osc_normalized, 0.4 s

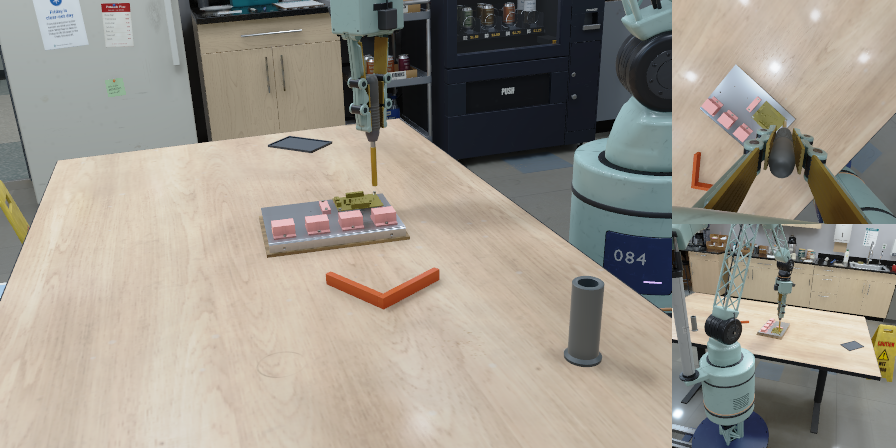R 190 -506 195, 3 0 -100, -94 35 -3, 31. Base. Camera 1488 57 550, -83 -42 -38, -43 90 -6

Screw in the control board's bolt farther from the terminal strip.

[-0.002, -0.001, -0.007, 0.000, 0.000, 0.000, 0.99, 0.000, 0.000, 0.000]
